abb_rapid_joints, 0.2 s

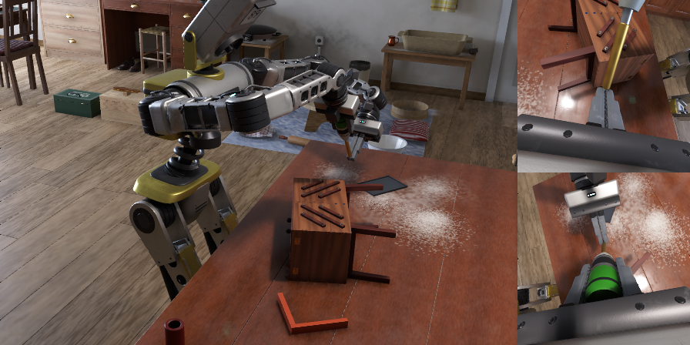R joints 104 12 -88 91 -69 60 -11, 402 139 312, -1 58 -81, 100 0 -1, 37. L joints 69 76 -75 104 -51 67 -74, 401 234 189, 0 -75 -66, -100 0 1, 2. Torso joints 388. Base. Camera 987 -1352 885, -45 79 -41, 86 50 2
T_ROB_R: MoveAbsJ [104.1,11.5,-87.8,91.2,-69.0,59.7,-11.1], vmax, fine, tool0;
T_ROB_R: g_MoveTo 36.6;
T_ROB_L: MoveAbsJ [68.6,75.6,-75.0,103.8,-50.5,66.5,-73.8], vmax, fine, tool0;
T_ROB_L: g_MoveTo 1.5;
Set_torso [388.0];
Set_base [0.0,0.0,0.0];

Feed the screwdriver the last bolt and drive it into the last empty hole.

T_ROB_R: MoveAbsJ [104.2,11.7,-87.7,91.4,-69.1,59.7,-11.0], vmax, fine, tool0;
T_ROB_R: g_MoveTo 0.0;
T_ROB_L: MoveAbsJ [68.6,75.6,-74.8,104.0,-49.9,66.4,-74.0], vmax, fine, tool0;
T_ROB_L: g_MoveTo 0.0;
